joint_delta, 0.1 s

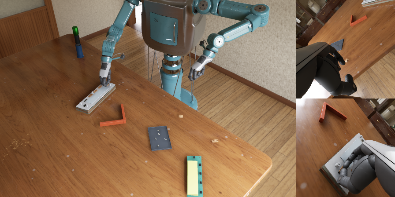R joints 46 12 -35 84 17 -72 22, 610 -106 29, 1 2 -100, 98 22 1, 0, tips 18 35 107, 19 52 107, 7 44 65. L joints 34 95 -39 127 67 -42 30, 430 369 143, -1 0 -100, -97 26 0, 18, tips 17 -24 106, 17 -70 107, 6 -44 74. Torso joints 254. Base. Camera 1599 821 1044, -64 -42 -64, -54 84 -1

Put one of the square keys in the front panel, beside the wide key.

R496502499505499498501501t500504498i501497499m500500500 L500500500500500499500501t500500501i500500500m500500499
